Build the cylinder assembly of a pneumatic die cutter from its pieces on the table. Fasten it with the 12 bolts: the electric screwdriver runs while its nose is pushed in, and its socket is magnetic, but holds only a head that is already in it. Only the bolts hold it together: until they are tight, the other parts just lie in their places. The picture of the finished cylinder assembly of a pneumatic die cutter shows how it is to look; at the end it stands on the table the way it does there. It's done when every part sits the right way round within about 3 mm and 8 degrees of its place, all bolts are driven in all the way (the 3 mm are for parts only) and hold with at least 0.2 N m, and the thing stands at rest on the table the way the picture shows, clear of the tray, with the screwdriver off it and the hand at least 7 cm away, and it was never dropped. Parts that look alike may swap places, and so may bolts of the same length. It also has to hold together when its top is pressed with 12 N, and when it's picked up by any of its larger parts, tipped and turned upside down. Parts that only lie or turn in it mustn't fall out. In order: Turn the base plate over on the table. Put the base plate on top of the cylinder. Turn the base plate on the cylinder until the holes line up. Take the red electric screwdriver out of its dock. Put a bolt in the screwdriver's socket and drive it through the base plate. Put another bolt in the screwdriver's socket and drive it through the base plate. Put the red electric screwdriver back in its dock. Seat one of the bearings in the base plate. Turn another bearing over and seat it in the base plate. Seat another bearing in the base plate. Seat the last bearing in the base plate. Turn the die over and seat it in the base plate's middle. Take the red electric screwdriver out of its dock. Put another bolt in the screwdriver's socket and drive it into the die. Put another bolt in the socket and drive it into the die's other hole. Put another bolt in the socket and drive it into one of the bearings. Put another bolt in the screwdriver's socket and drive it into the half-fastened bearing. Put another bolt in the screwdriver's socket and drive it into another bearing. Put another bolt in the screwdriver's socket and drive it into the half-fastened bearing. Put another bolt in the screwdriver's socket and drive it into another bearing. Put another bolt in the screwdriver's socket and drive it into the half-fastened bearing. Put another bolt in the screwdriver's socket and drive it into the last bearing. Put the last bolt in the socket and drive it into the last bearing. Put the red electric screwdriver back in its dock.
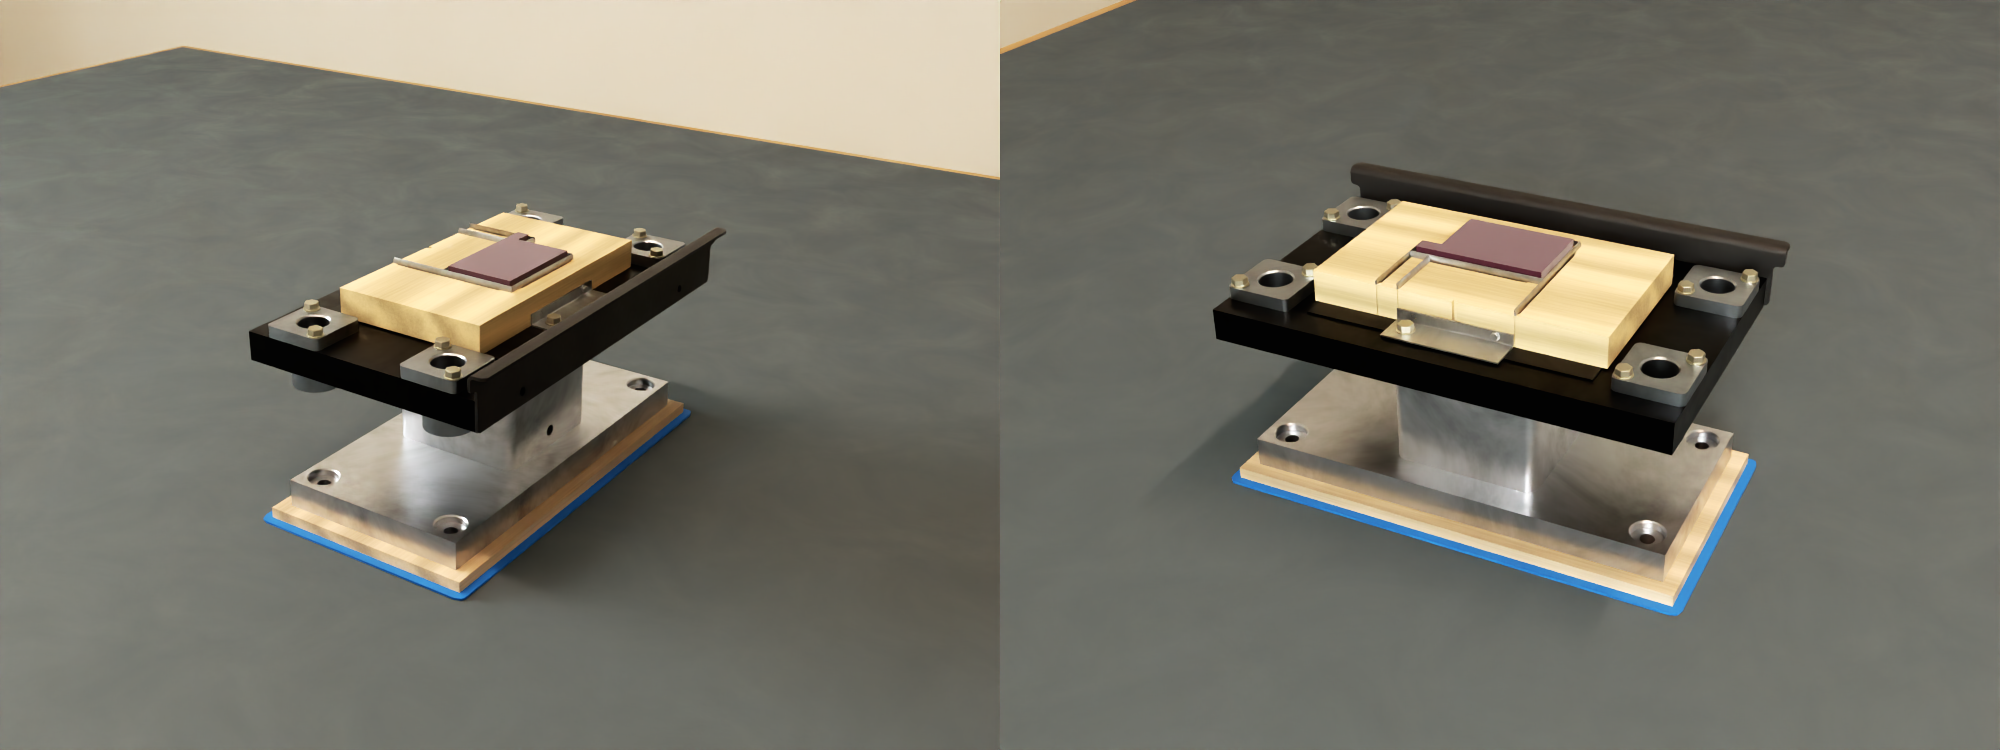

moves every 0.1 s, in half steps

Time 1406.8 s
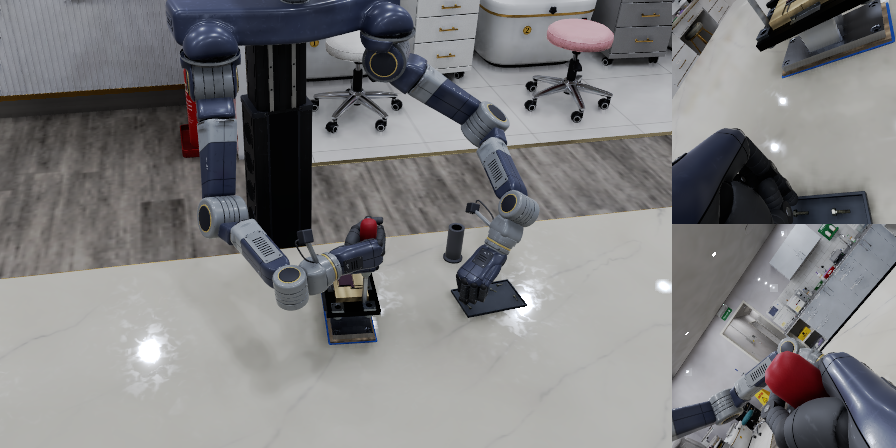C535 R525725580529492595595491471000t535563603i520535571m505536568r491532563l478531560e442738603 L580780585499600500575500567000t521456580i517452625m506456574r490460566l477461560e595716675

L497508497
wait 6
Rm500509489r498512492
hold
hold
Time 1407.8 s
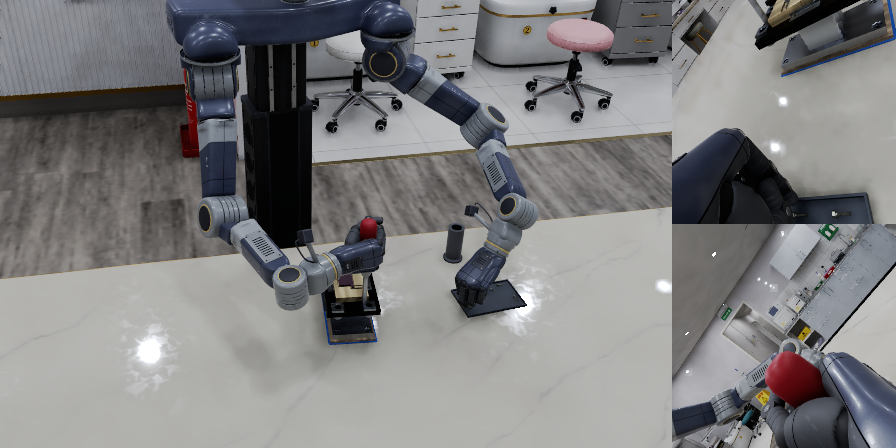C535 R525725580529492595595491471000t535563603i520536571m505536568r491532563l478531560e442738603 L580781584499600500575501567000t521456580i517452625m506456574r490460566l477461560e595716674

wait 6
Rl499509490
hold
hold
L500500500
Rl500509489
Rr499511491
L499500499
L500500497501498499500
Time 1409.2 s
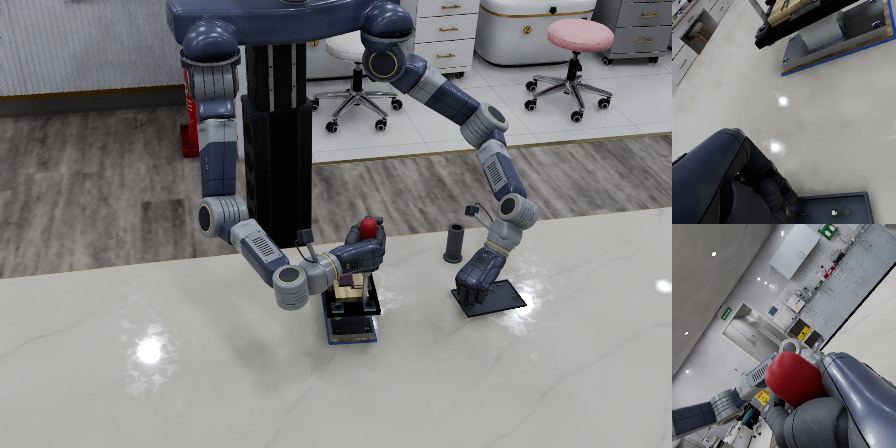C535 R525725580529492595595491471000t535563603i520536571m505536568r491532563l478531560e442738603 L580781584499600500575501567000t521456580i517452625m506456574r490460566l477461560e595716674

L501502496
hold
Rl500509489 L501504499
L501504499
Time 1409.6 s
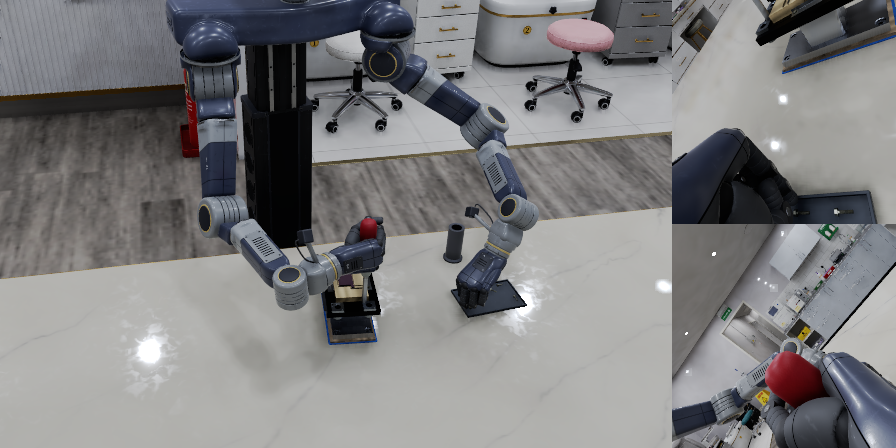C535 R525725580529492595595491470000t535563603i520536571m505536568r491532563l478531560e442738603 L580782584500600500574500567000t521456580i517452625m506456574r490460566l477461560e595716674

L501502499
L503500500
L503500503
Rm500509488 L506500506499500499500
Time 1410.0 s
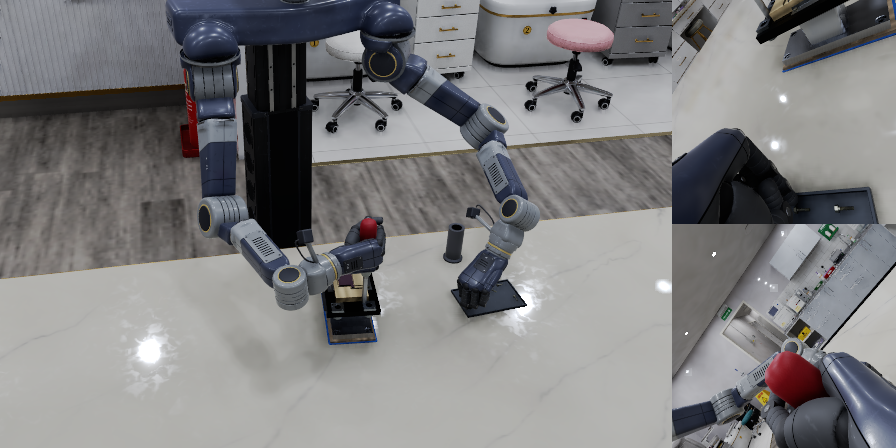C535 R525725580529492595595491471000t535563603i520536571m505536568r491532563l478531560e442738603 L581782584500600500574500567000t521456580i517452624m506456574r490460566l477461560e595716673

L506500506
Rl501509488 L506500506
L506500506
Rr499512492 L507500504
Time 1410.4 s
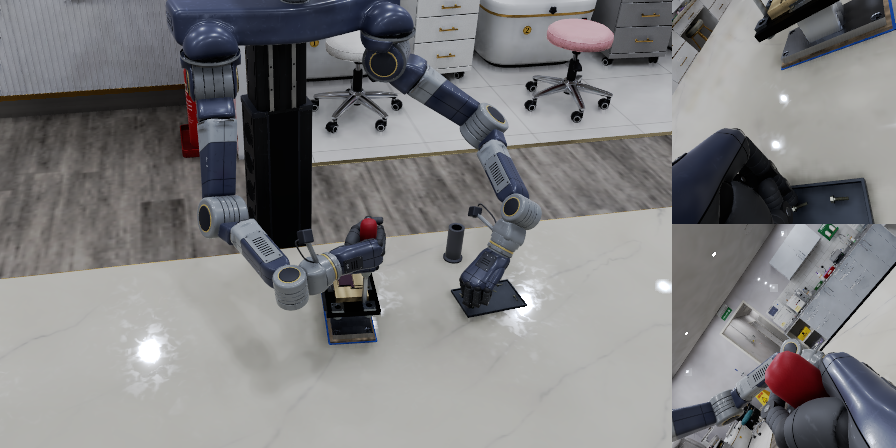C535 R525725580529492595595491471000t535563603i520536571m506536568r491532563l478531560e442738603 L583782585500600500574500567000t521456580i517452624m506456574r490460566l477461560e595717675

L507500504
L507500504
L508498503
L508498503
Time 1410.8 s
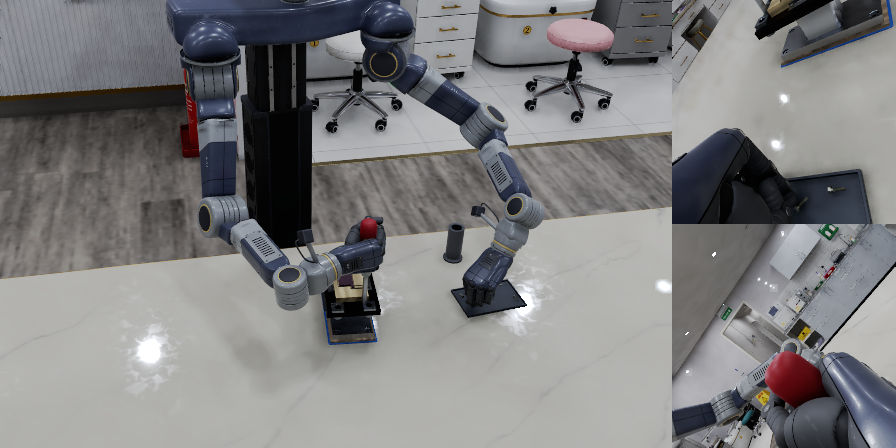C535 R525725580529492595595491471000t535563603i520536571m506536568r491532563l478531560e442738603 L585782586500600500574500567000t521456580i517452624m506456574r490460566l477461560e595717675

L507498504
Rl500509489 L507496504
L507490504e507488501
Rr498511492 L510484504500498500500
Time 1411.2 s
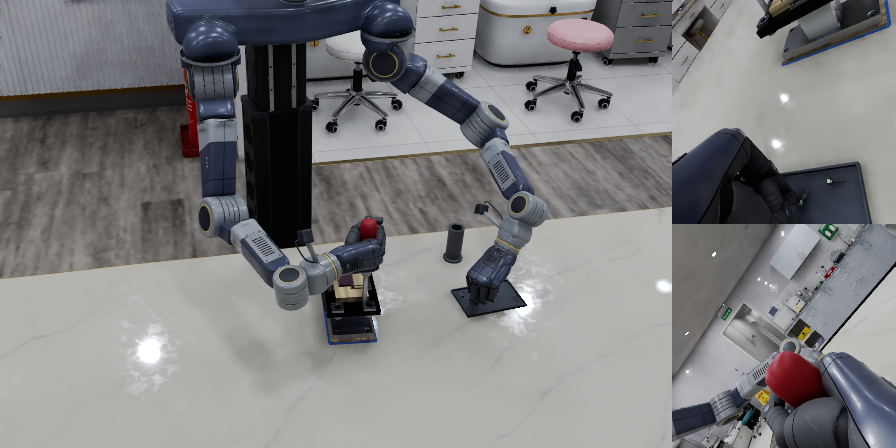C535 R525725580529492595595491471000t535563603i520536571m506536568r491532563l478531560e442738603 L586781587500600500574500567000t521456580i517452624m506456574r490460566l477461560e596716676

L516478507500496500500
L528476514500490500500
Rm499509488 L548474523500482500500
L568476531500476500500
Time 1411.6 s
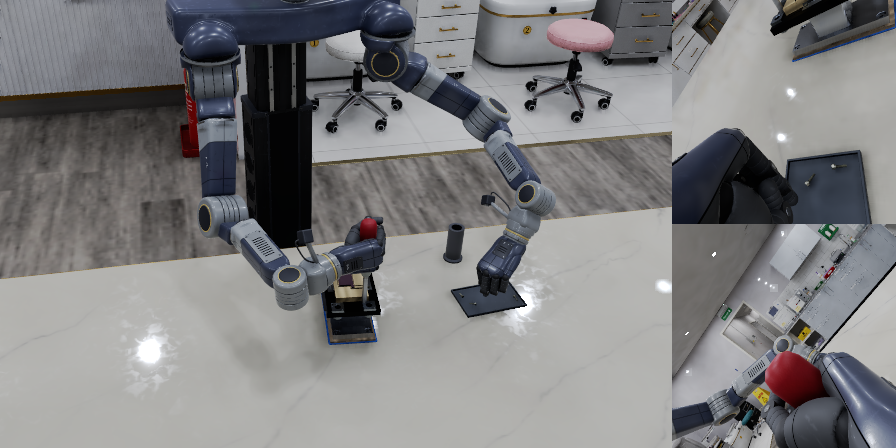C535 R525725580529492595595491471000t535563603i520536571m505536568r491532563l478531560e442738603 L593776590500600499568500573000t521456580i517452624m506456574r490460566l477461560e597714681

L582478537501472501500e507486538
L582484537501472501500
L571488531500474500500
Rm500509488 L551492523500482500500
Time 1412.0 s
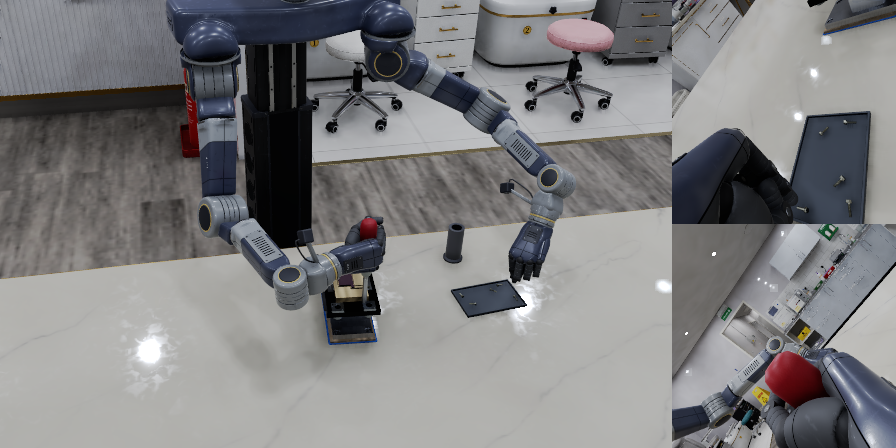C535 R525725580529492595595491470000t535563603i520536571m505536568r491532563l478531560e442738603 L610772598499600500552501585000t521456580i517452624m506456574r490460566l477461560e598712688

Rr499511491 L534494517500488500500
L517496509
Le504492504
L499498499
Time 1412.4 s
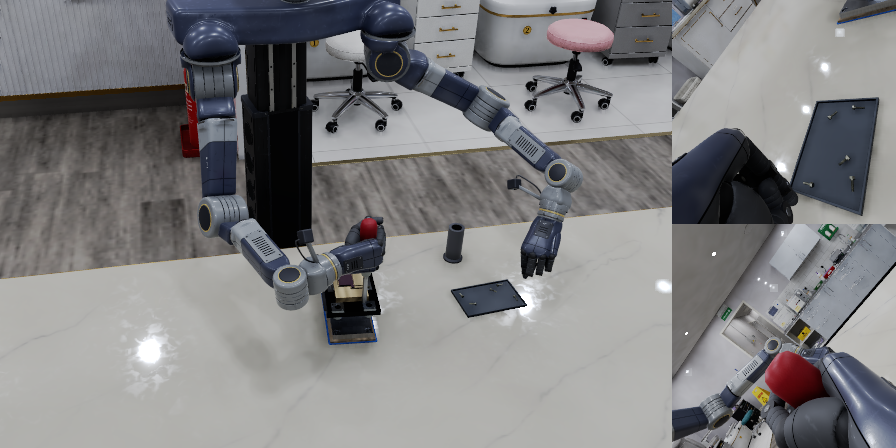C535 R525725580529492595595491471000t535563603i520536571m505536568r491532563l478531560e442738603 L615772600499600499547501588000t521456580i517452624m506456574r490460566l477461560e598711690

hold
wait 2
Lt500500504i499495502
L497500500500498500500t499504522i498479504
Lt496524541i497459503l501500500
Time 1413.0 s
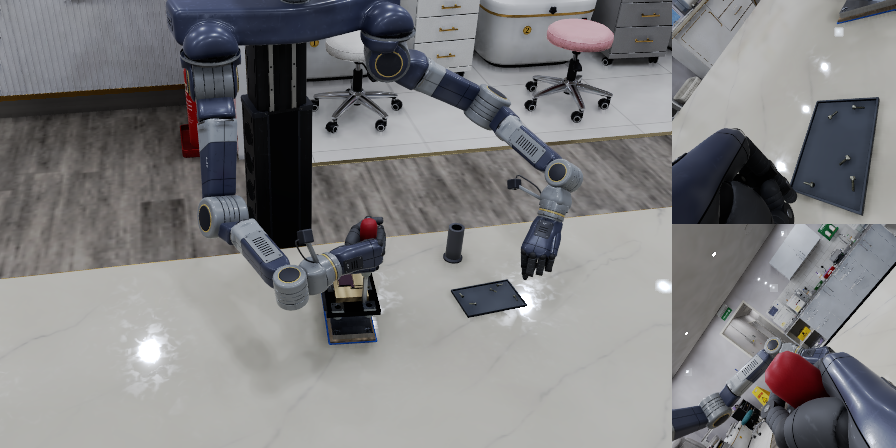C535 R525725580529492595595491471000t535563603i520536571m505536568r491532563l478531560e442738603 L615772600499600499547501588000t521456587i516446626m506456574r490460566l477461560e598711690

Rr498512492l499509489 Lt495548538i499453499
Lt496551519i500461495
Lt498532503
Rl500509489 Lt499515497
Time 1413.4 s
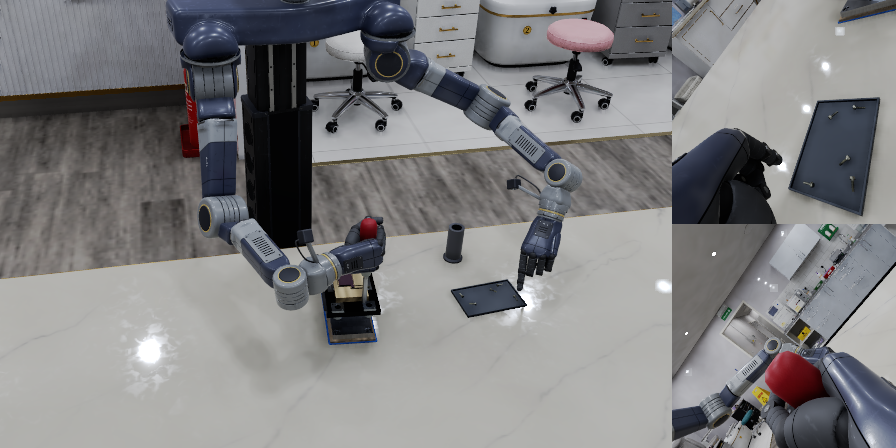C535 R525725580529492595595491471000t535563603i520536571m505536568r490532563l478531560e442738603 L615772600499600499547501588064t516507624i515400626m506456574r490460566l478461560e598711690

hold
Rm500509488
Lt500501500
hold
hold
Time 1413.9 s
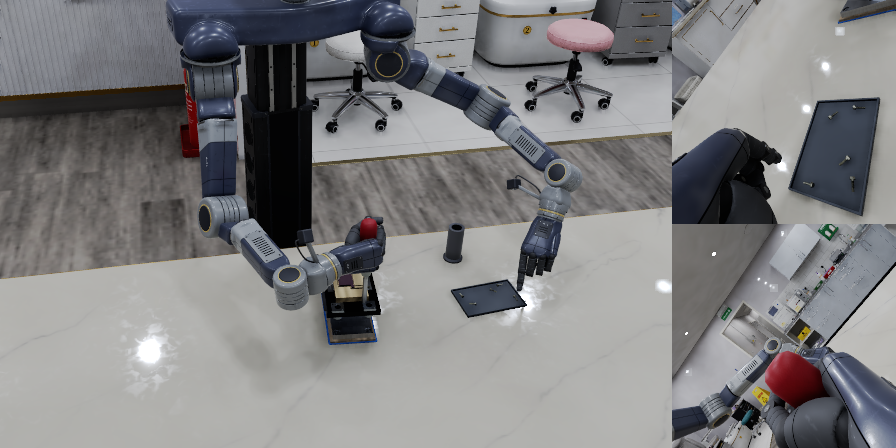C535 R525725580529492595595491471000t535563603i520536571m505536568r490532563l478531560e442738603 L615772600499600499547501588070t515512623i515399625m506456574r490460566l478461560e598711690

hold
Rr499511492
hold
Rl501509489
hold
hold
hold
hold
hold
hold
Rr499511491
hold
Rl500509489
hold
hold
hold
hold
hold
hold
hold
hold
Rr498512492
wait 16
Rr499511491
hold
hold
hold
Lt500496501i500503500
L492500500501496499500t500488501i500511500
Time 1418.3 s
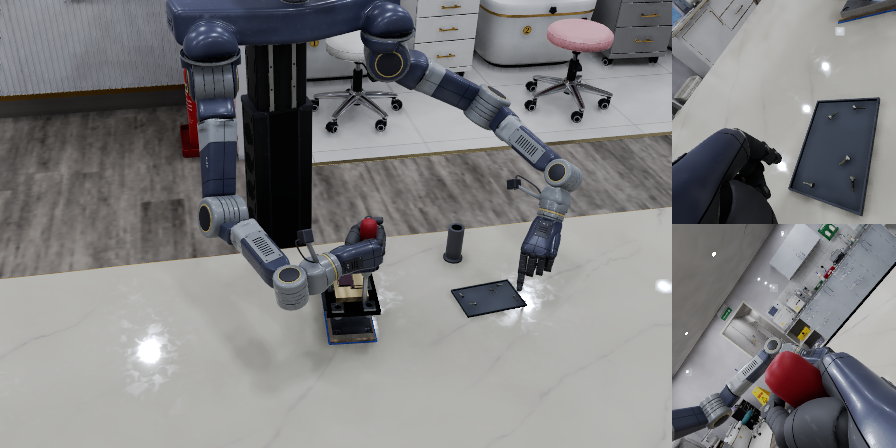C535 R525725580529492595595491471000t535563603i520536571m505536568r491532563l478531560e442738603 L615772600499600499547501588068t515511623i515401626m506456574r490460566l478461560e598711690

L482502501501488499500t500486501
L466506503500478500500t500488498i500506498
Rr499512492 L453510504497470500500t500490493i500508488
L445518504499466499500t500488485i500511482
